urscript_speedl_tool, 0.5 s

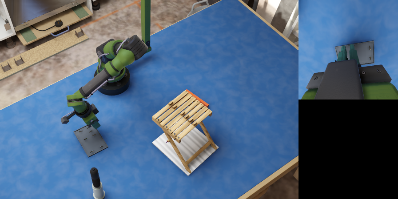R -227 1540 981, 26 96 11, 54 -5 -84, 12. Camera 1605, 0 81 59, 100 0 0

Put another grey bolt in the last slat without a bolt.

speedl(in_tool([-0.027, -0.023, 0.052, 0.06, -0.11, -0.02]), a=5)
rq_move(222)
